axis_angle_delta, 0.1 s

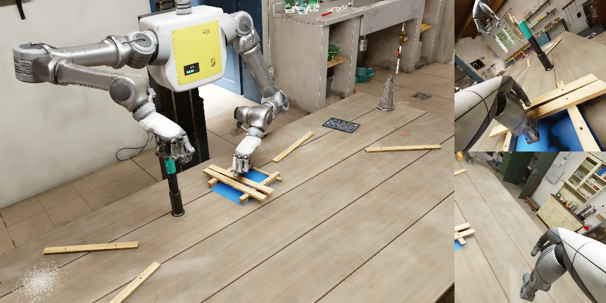R 576 -403 303, 0 0 -100, 91 42 0, 26, tips 15 22 122, 17 80 124, 7 47 80, -10 43 72. L 450 -85 47, 8 -23 -97, -39 89 -24, 16, tips 16 -29 123, 18 -73 124, 7 -47 80, -11 -43 72. Base. Camera 1450 -844 876, -71 50 -50, 61 79 -7

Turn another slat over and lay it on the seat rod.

right position: 0.0 0.0 0.0; thumb: 0.0 0.0 0.0; index: 0.0 0.0 0.0; middle: 0.0 0.0 0.0; ring: 0.0 0.0 0.0
left position: 0.1 -0.2 -0.5; rotation: -0.07 -0.12 -0.99 3.8; gripper: 1.5; thumb: 0.0 0.0 0.0; index: 0.0 0.0 0.0; middle: 0.0 0.0 0.0; ring: 0.0 -0.1 -0.1
base: 0.0 0.0 0.0
